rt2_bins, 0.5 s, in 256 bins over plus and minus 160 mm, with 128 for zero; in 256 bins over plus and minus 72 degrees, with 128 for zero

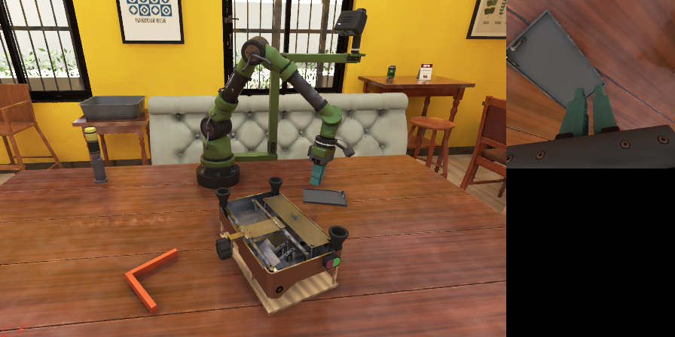R 198 325 75, 7 -16 -98, 73 -66 16, 13. Camera 1075 -6 535, -90 12 -42, 13 99 1

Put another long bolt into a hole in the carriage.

0 99 193 126 142 135 163 220
